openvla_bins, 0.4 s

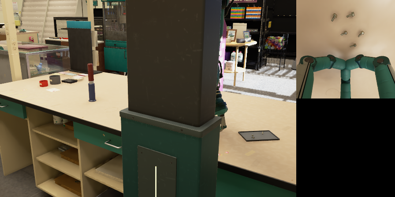R 305 146 1356, 4 94 35, -46 -30 84, 0, tips 0 -8 136, 6 4 136, -6 4 135. Base. Camera 543, -1 -96 -28

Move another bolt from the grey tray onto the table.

124 141 131 117 110 128 0 128 128 128 128 128 129 128 128 129 128 128 128
